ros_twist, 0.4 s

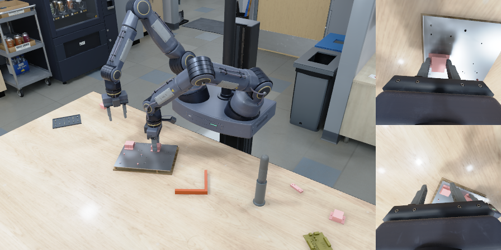R 421 -320 150, -1 0 -100, -84 55 1, 58. L 381 -125 39, 0 0 -100, 87 49 0, 40. Base. Camera 1331 799 1007, -66 -51 -54, -60 80 -2

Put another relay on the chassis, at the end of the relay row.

right_twist: {linear: {x: 0.000, y: 0.000, z: 0.000}, angular: {x: 0.00, y: 0.00, z: 0.00}}
right_gripper: {position: 0.058}
left_twist: {linear: {x: 0.017, y: 0.018, z: 0.061}, angular: {x: 0.00, y: 0.00, z: 0.05}}
left_gripper: {position: 0.040}
cmd_vel: {linear: {x: 0.000, y: 0.000}, angular: {z: 0.000}}
